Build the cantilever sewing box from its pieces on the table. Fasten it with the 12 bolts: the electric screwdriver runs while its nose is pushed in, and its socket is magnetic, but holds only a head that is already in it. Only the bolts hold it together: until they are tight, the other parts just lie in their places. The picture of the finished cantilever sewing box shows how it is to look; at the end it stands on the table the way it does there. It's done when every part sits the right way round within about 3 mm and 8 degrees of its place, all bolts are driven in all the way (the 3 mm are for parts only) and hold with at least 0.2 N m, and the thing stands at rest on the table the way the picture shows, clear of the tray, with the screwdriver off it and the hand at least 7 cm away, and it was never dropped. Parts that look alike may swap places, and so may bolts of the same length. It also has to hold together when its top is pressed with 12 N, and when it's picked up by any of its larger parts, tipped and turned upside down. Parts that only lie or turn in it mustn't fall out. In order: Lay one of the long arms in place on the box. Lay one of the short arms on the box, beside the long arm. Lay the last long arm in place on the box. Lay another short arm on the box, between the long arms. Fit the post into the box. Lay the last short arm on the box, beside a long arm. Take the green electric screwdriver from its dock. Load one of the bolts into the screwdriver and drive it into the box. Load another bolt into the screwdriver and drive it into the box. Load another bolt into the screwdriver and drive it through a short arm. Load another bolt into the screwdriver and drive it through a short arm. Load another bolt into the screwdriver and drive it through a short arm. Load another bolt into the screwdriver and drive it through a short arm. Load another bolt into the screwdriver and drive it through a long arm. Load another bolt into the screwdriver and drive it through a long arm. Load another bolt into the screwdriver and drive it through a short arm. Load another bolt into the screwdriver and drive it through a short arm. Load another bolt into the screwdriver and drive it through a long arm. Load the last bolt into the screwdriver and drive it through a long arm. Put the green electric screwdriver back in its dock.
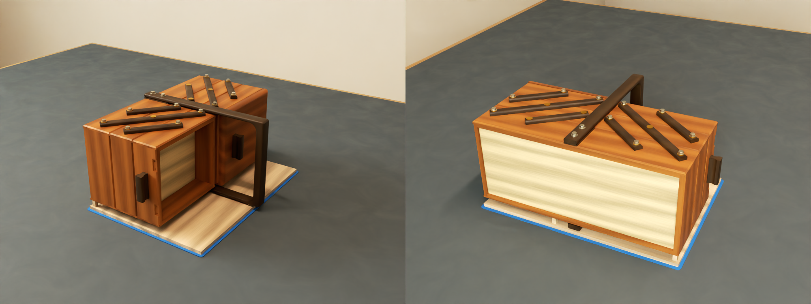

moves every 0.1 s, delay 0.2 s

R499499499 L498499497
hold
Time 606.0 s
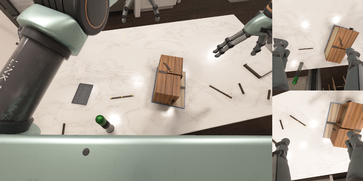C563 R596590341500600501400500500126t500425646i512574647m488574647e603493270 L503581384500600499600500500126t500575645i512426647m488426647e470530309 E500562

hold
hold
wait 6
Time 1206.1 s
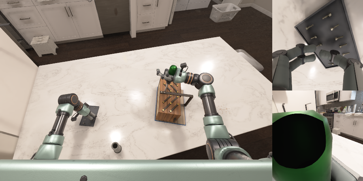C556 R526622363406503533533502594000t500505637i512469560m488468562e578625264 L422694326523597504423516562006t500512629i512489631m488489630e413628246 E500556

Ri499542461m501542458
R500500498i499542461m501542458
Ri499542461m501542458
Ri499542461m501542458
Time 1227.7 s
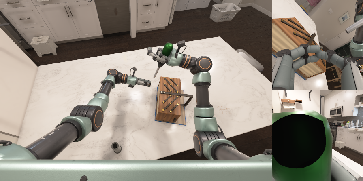C557 R511587362405486528528498596000t500506637i512469560m488469562e567625271 L520644359598517487503427432000t500505628i512496630m488496629e451610291 E500556

R496510495502500499500i499542461m501542458 L499496498
R497507496502500499500i499542461m501542458
R498504497i499542461m501542458 L500497499
R498502498i499542461m501542458 L500497499
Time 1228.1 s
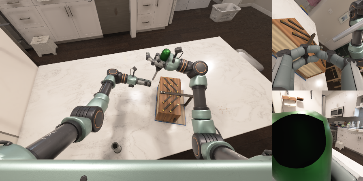C557 R509594361405485526527495596000t500506637i512469560m488469562e565626268 L520643359598517487503427432000t500505628i512496630m488496629e451611290 E500556

R499500498i499542461m501542458
Ri499542461m501542458
Ri499542461m501542458
Ri499542461m501542458
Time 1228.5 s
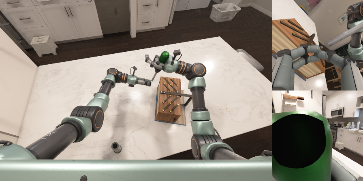C557 R509596360405485526527494596000t500506637i512469560m488469562e565626267 L520643359598517487503427432000t500505628i512496630m488496629e451611290 E500556

Ri499542461m501542458
Ri499542461m501542458
Ri499542461m501542458
Ri499542461m501542458
Ri499542461m501542458
Ri499542461m501542458
Ri499542461m501542458
Ri499542461m501542458
Ri499542461m501542458
Ri499542461m501542458
Ri499542461m501542458
Ri499542461m501542458
Ri499542461m501542458
Ri499542461m501542458
Ri499542461m501542458
Ri499542461m501542458
Ri499542461m501542458
Ri499542461m501542458
Ri499542461m501542458
Ri499542461m501542458
Ri499542461m501542458
Ri499542461m501542458
Ri499542461m501542458
Ri499542461m501542458
Ri499542461m501542458
Ri499542461m501542458 L500497498
Ri499542461m501542458 L500495498
Ri499542461m501542458 L501494498t500498499i500502499
Ri499542461m501542458 L501495497
Ri499542461m501542458 L501496497
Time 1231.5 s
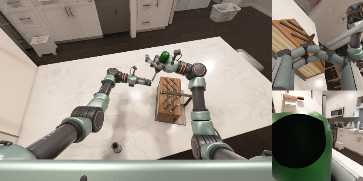C557 R509595360405485526527494596000t500506637i512469560m488469562e565626267 L520642359598517487503427432000t500505628i512496630m488496629e452611290 E500556

Ri499542461m501542458 L500496498m500501500
Ri499542461m501542458 L500496498
Ri499542461m501542458 L500496498
Ri499542461m501542458
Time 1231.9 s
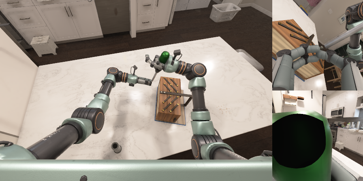C557 R509595360405485526527494596000t500506637i512469560m488469562e565626267 L521641359598517487503427432000t500505628i512496630m488496630e452612289 E500556

Ri499542461m501542458 L501497497
Ri499542461m501542458
Ri499542461m501542458 L499498499
Ri499542461m501542458 L497498500
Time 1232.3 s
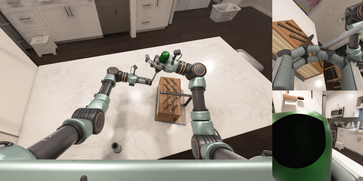C557 R509595360405485526527494596000t500506637i512469560m488469562e565626267 L521640359598517487503427432000t500505628i512496630m488496630e452612288 E500556

Ri499542461m501542458 L498498499
Ri499542461m501542458 L499499497
Ri499542461m501542458 L501499498
Ri499542461m501542458 L501498500
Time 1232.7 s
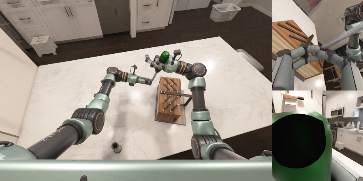C557 R509596360405485526527494596000t500506637i512469560m488469562e565626267 L521640359598517487503427432000t500505628i512496630m488496630e452612289 E500556

Ri499542461m501542458 L499498499
Ri499542461m501542458
Ri499542461m501542458 L499499497
Ri499542461m501542458 L501498498
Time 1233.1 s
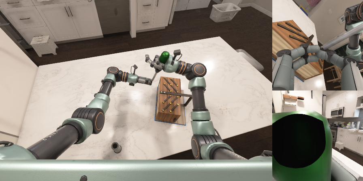C557 R509595360405485526527494596000t500506637i512469560m488469562e565626267 L521640359598517487503427432000t500505628i512496630m488496630e452612289 E500556

Ri499542461m501542458
Ri499542461m501542458 L500498499
Ri499542461m501542458 L499497498
Ri499542461m501542458
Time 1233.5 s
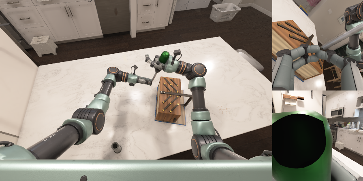C557 R509595360405485526527494596000t500506637i512469560m488469562e565626267 L521640359598517487503427432000t500505628i512496630m488496630e452612289 E500556

Ri499542461m501542458
Ri499542461m501542458
Ri499542461m501542458
Ri499542461m501542458 L500499499
Ri499542461m501542458 L500501499
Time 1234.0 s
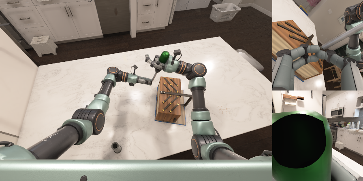C557 R509595360405486526527494596000t500506637i512469560m488469562e565626268 L521639359598517487503427432000t500505628i512496630m488496630e452612288 E500556

Ri499542461m501542458 L500502499
Ri499542461m501542458 L499502499
Ri499542461m501542458 L498501499
Ri499542461m501542458
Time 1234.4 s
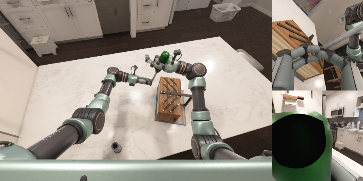C557 R509596360405486526527494596000t500506637i512469560m488469562e565626267 L521640359598517487503427432000t500505629i512496630m488496630e452612289 E500556

Ri499542461m501542458
Ri499542461m501542458
Ri499542461m501542458 L500499498
Ri499542461m501542458
Ri499542461m501542458
Ri499542461m501542458
Ri499542461m501542458
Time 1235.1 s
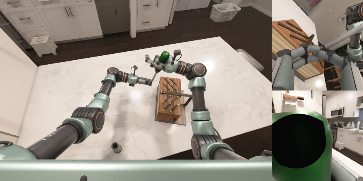C557 R509595360405485526527494596000t500506637i512469560m488469562e565626267 L521641359598517487503427432000t500505629i512496630m488496630e452611289 E500556

Ri499542461m501542458
Ri499542461m501542458
Ri499542461m501542458
Ri499542461m501542458
Ri499542461m501542458
Ri499542461m501542458
Ri499542461m501542458
Ri499542461m501542458
Ri499542461m501542458
Ri499542461m501542458 L499499498
Ri499542461m501542458 L498500497
Ri499542461m501542458 L498501497
Ri499542461m501542458 L499501498
Ri499542461m501542458 L499501499
Ri499542461m501542458
Ri499542461m501542458
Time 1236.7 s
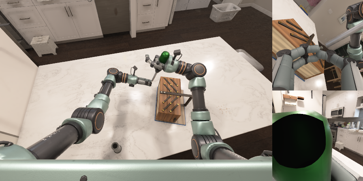C557 R509595360405485526527494596000t500506637i512469560m488469562e565626267 L521642359598517487503427432000t500505629i512496630m488496630e452611289 E500556

Ri499542461m501542458
Ri499542461m501542458
Ri499542461m501542458
Ri499542461m501542458
Ri499542461m501542458
Ri499542461m501542458
Ri499542461m501542458
Ri499542461m501542458
Ri499542461m501542458
Ri499542461m501542458
Ri499542461m501542458
Ri499542461m501542458
Ri499542461m501542458
Ri499542461m501542458
Ri499542461m501542458
Ri499542461m501542458
Ri499542461m501542458
Ri499542461m501542458
Ri499542461m501542458
Ri499542461m501542458
Ri499542461m501542458
Ri499542461m501542458
Ri499542461m501542458
Ri499542461m501542458
Ri499542461m501542458
Ri499542461m501542458
Ri499542461m501542458
Ri499542461m501542458
Ri499542461m501542458
Ri499542461m501542458
Ri499542461m501542458
Ri499542461m501542458
Ri499542461m501542458
Ri499542461m501542458
Ri499542461m501542458
Ri499542461m501542458
Ri499542461m501542458
Ri499542461m501542458
Ri499542461m501542458
Ri499542461m501542458
Ri499542461m501542458
Ri499542461m501542458
Ri499542461m501542458
Ri499542461m501542458
Ri499542461m501542458
Ri499542461m501542458 L500497498500501500500
Ri499542461m501542458 L500495498
Ri499542461m501542458 L499494498
Ri499542461m501542458 L499495497
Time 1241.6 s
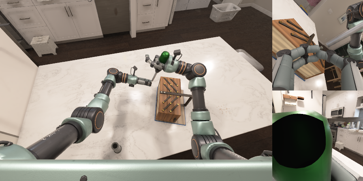C557 R509595360405485526527494596000t500506637i512469560m488469562e565626267 L521642359598517486503427432000t500505629i512496630m488496630e452611290 E500556

Ri499542461m501542458 L499495498
Ri499542461m501542458 L500496498
Ri499542461m501542458 L500496499
Ri499542461m501542458 L500497498
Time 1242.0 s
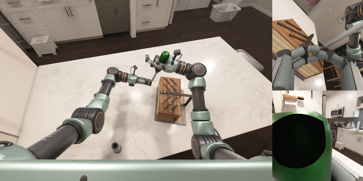C557 R509595360405485526527494596000t500506637i512469560m488469562e565626267 L521640359598517486503427432000t500505629i512496630m488496630e452612289 E500556

Ri499542461m501542458 L500497498
Ri499542461m501542458
Ri499542461m501542458 L499498499
Ri499542461m501542458
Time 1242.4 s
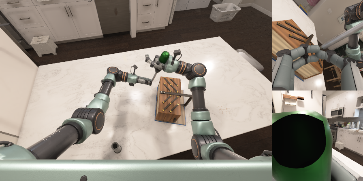C557 R509596360405485526527494596000t500506637i512469560m488469562e565626267 L521640359598517486503427432000t500505629i512496630m488496630e452612289 E500556

Ri499542461m501542458 L499498498
Ri499542461m501542458 L500498497
Ri499542461m501542458
Ri499542461m501542458 L500499499
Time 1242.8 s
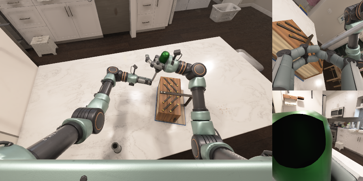C557 R509595360405485526527494596000t500506637i512469560m488469562e565626267 L521639359598517486503427432000t500505629i512496630m488496630e452612289 E500556

Ri499542461m501542458 L499499499
Ri499542461m501542458 L498499499
Ri499542461m501542458 L499499498
Ri499542461m501542458 L501498498
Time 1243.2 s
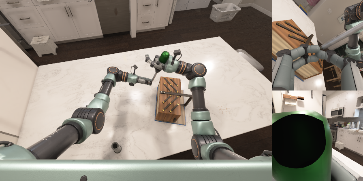C557 R509595360405485526527494596000t500506637i512469560m488469562e565626268 L521640359598517486503427432000t500505629i512496630m488496630e452612289 E500556

Ri499542461m501542458
Ri499542461m501542458 L499497498
Ri499542461m501542459 L499497498
Ri499542461m501542458 L500498499
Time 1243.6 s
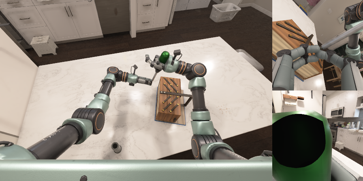C557 R509595360405485526527494596000t500506637i512469560m488469561e565626267 L521640359598517486503427432000t500505628i512496630m488496630e452612289 E500556

Ri499542461m501542459 L500498499
Ri499542461m501542459
Ri499542461m501542459 L499499498
Ri499542461m501542459 L499500498
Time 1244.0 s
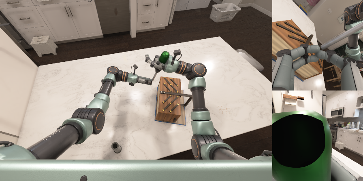C557 R509596360405485526527494596000t500506637i512469560m488469561e565626268 L521639359598517486503427432000t500505629i512496630m488496630e452612289 E500556

Ri499542461m501542459 L499502498
Ri499542461m501542459 L499503499
Ri499542461m501542459 L499503499
Ri499542461m501542459 L499502498
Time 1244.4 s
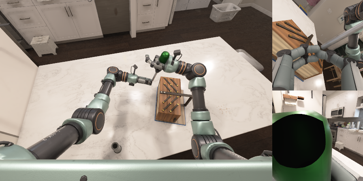C557 R509596360405485526527494596000t500506637i512469560m488469561e565626267 L521640359598517486503427432000t500505629i512496630m488496630e452612289 E500556

Ri499542461m501542459 L499501498
Ri499542461m501542459
Ri499542461m501542459
Ri499542461m501542459 Li500501500
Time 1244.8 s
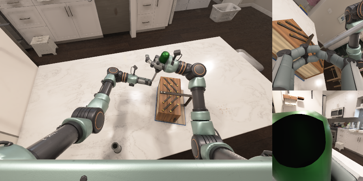C557 R509595360405485526527494596000t500506637i512469560m488469561e565626267 L521641359598517486503427432000t500504628i512497630m488496630e452611289 E500556

Ri499542461m501542459
Ri499542461m501542459 Lm500502499
Ri499542461m501542459
Ri499542461m501542459
Ri499542461m501542459
Ri499542461m501542459
Ri499542461m501542459
Ri499542461m501542459
Ri499542461m501542459
Ri499542461m501542459
Ri499542461m501542459
Ri499542461m501542459
Ri499542461m501542459
Ri499542461m501542459
Ri499542461m501542459
Ri499542461m501542459
Ri499542461m501542459
Ri499542461m501542459
Ri499542461m501542459
Ri499542461m501542459
Ri499542461m501542459
Ri499542461m501542459
Ri499542461m501542459
Ri499542461m501542459
Ri499542461m501542459
Ri499542461m501542459
Ri499542461m501542459
Ri499542461m501542459
Ri499542461m501542459
Ri499542461m501542459
Ri499542461m501542459
Ri499542461m501542459
Ri499542461m501542459
Ri499542461m501542459
Ri499542461m501542459
Ri499542461m501542459
Ri499542461m501542459
Ri499542461m501542459
Ri499542461m501542459
Ri499542461m501542459
Ri499542461m501542459
Ri499542461m501542459
Ri499542461m501542459
Ri499542461m501542459
Ri499542461m501542459
Ri499542461m501542459
Ri499542461m501542459 Lt500501500i500499500m500500499
Ri499542461m501542459 Lt500506501i500494500m500495500
Ri499542461m501542459 Lt500510502i500490501m500491501
Ri499542461m501542459 Lt500510502i500490501m500491501
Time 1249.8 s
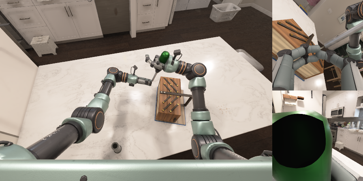C557 R509595360405486526527494596000t500506637i512469560m488469561e565626267 L521641359598517486503427432000t500505628i512497630m488495630e452611290 E500556

Ri499542461m501542459 Lt500506501
Ri499542461m501542459 Lt500503500
Ri499542461m501542459
Ri499542461m501542459 Li500499500
